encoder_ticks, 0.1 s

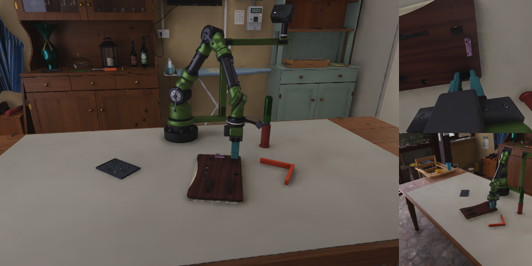R joints -56 28 -31 117 9 47 105, 320 188 42, 1 0 -100, -97 26 -1, 22. Camera 1257 -93 507, -92 14 -36, 15 99 0
1406,2368,1698,3375,2155,2588,3241,22

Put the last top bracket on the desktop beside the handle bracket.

1412,2372,1702,3383,2164,2575,3237,20
